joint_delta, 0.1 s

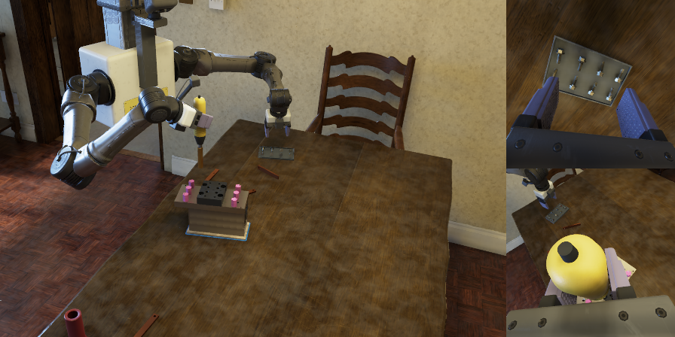R joints 70 41 -34 97 -71 79 -27, 553 -174 404, 16 87 -47, 98 -18 0, 35. L joints 62 71 -70 117 76 -103 2, 404 404 103, -15 21 -97, 69 72 5, 72. Torso joints 491. Base. Camera 1512 -1136 1046, -54 67 -51, 77 64 4

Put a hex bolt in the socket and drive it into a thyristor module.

R501500500499500501500484 L486501510496496505654460
